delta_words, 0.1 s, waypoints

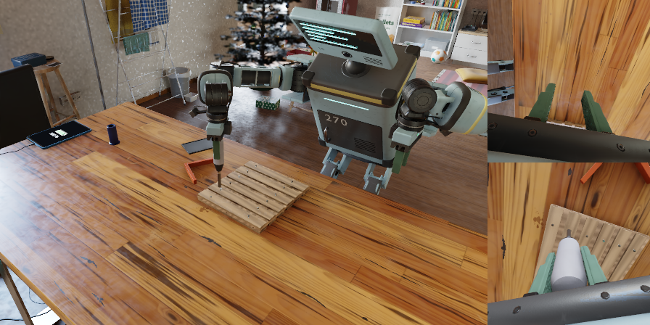R -81 632 1083, 0 100 0, 15 0 99, 37. L 442 551 880, 0 100 1, -63 1 -77, 41. Base. Camera 818, 0 53 85, 100 -1 0

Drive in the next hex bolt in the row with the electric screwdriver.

R right 3 down 4 away 3 tipaway 0 close 10 L down 1 tipleft 1 B500499500
